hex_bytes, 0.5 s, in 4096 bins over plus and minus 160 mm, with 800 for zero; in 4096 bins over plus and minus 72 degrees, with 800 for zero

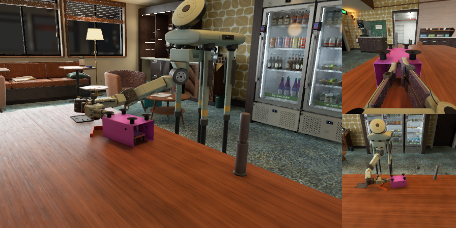R -286 321 1255, 77 4 -63, -63 0 -77, 9. Base. Camera 419, 1 24 97, 100 -2 0

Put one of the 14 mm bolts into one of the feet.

800800800800800800FF3800800800
